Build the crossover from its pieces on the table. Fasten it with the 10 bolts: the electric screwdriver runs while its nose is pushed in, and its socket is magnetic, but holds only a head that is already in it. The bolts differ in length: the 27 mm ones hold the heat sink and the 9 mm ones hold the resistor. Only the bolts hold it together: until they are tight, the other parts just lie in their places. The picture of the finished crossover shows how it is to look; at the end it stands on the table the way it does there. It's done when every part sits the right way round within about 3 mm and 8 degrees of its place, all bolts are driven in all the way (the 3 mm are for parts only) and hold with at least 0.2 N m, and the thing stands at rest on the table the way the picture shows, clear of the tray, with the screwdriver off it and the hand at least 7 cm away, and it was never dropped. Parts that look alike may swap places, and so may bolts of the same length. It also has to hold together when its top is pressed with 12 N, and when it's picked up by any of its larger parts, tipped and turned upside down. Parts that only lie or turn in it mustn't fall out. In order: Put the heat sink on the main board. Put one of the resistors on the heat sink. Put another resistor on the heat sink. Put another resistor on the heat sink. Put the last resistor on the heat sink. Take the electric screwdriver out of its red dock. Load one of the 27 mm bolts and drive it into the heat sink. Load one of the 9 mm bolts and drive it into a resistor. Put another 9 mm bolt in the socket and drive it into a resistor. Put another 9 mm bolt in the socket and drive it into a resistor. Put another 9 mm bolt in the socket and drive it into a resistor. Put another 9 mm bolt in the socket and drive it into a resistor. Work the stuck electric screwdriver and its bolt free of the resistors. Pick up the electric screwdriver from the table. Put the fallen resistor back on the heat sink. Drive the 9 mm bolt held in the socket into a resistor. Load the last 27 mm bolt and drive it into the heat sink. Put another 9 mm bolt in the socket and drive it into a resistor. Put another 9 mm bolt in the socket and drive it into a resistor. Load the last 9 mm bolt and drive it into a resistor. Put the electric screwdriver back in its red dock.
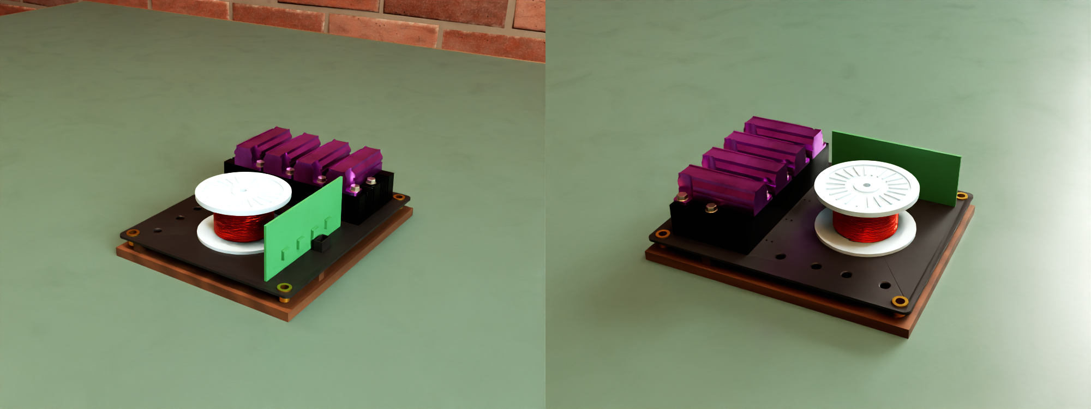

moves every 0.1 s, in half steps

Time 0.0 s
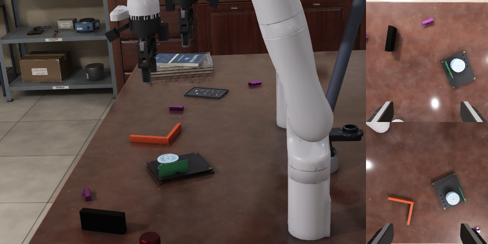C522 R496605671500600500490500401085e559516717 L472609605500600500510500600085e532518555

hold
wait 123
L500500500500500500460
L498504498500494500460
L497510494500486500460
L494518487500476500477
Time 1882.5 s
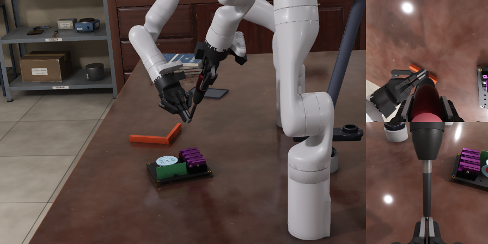C522 R492673698543569442420500441002e507566776 L506637679470586540498542409037e555521589

L496502501488534516500
L496502501488536516500
L498502502488536516500
L498502502489534518500
L498502500491534518500
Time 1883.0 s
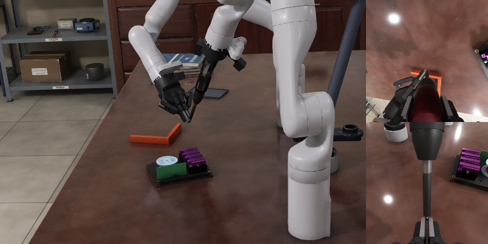C522 R491673698543569442420500441002e507566776 L506637679470587540464529411037e552521589

R502498498 L498502500490534516500
L498502500494524511500
L498502502497510507500
hold
hold
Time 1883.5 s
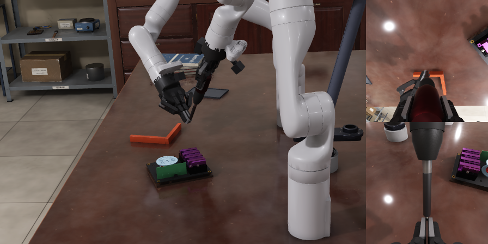C522 R492673698543569442420500441001e507566776 L506637679471587540450522416037e551520588

hold
hold
hold
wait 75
R502498498500500500514
R502498498500500500507
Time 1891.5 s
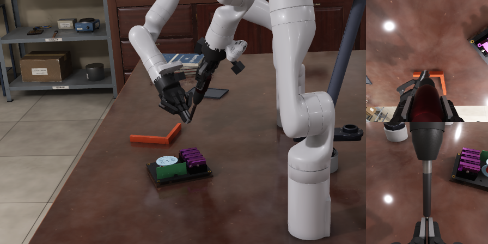C522 R492673698543569442420500441001e507566776 L506638679471587540450522416037e551520588

hold
hold
R497500505
R494490511 L504492497
R489478520 L505488493500498500500
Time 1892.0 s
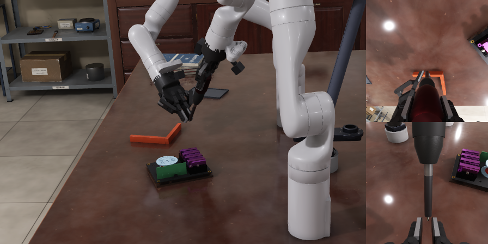C522 R491672699543569442420500441013e507565776 L506637679470587540450522416037e551520588

R482460527 L506484485499492496500
R478448530 L501486478498484488500
R478442530 L496484472499474480500
R482448525e513478492 L489490467496462474500
R490468514 L484494464494450471500
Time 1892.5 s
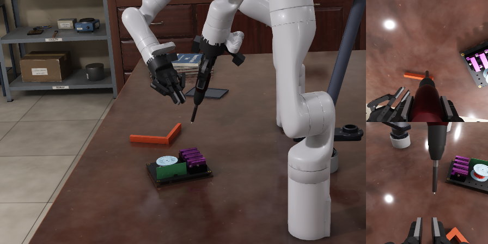C522 R486659706542569442419499441013e512559776 L505634672476592532474526407037e550519585

L478498461491444467500
L476498459489440467500
L476498459487438470500
L478498459486436472500
L476502459484438474500
